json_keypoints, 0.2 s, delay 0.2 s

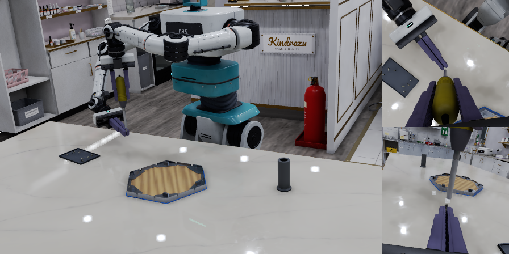R 383 -142 68, 17 96 -23, 98 -17 0, 2. L 388 -126 224, 0 0 -100, -79 61 0, 34. Base. Camera 1464 1358 721, -66 -68 -34, -70 71 -7
{"right": {"points": [362.9, -256.6, 96.1, 372.6, -139.7, 68.3, 393.9, -143.5, 68.3]}, "left": {"points": [388.2, -126.2, 343.9, 366.5, -109.8, 223.9, 409.4, -142.6, 223.8]}, "base": [0.0, 0.0, 0.000]}

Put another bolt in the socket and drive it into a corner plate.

{"right": {"points": [362.7, -256.6, 96.1, 373.1, -139.9, 68.3, 393.0, -143.4, 68.3]}, "left": {"points": [387.6, -125.7, 344.1, 369.8, -112.4, 224.2, 404.7, -139.1, 224.1]}, "base": [0.1, 0.0, 0.000]}
